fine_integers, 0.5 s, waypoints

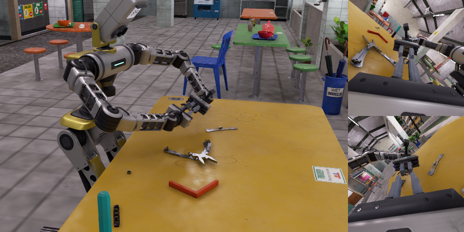R 409 103 143, -2 100 -7, 88 -1 -47, 25. L 409 152 139, 2 -100 6, -88 1 47, 15. Base. Camera 1097 -1511 747, -40 85 -34, 90 43 1
40937,10257,14311,-14477,-8901,-7986,2505,40911,15217,13935,13598,-7939,8716,1457,0,0,0

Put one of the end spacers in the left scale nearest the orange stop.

40984,12813,14101,-14481,-8899,-7992,2485,40895,15305,13908,13599,-7936,8714,0,-4,1,-2
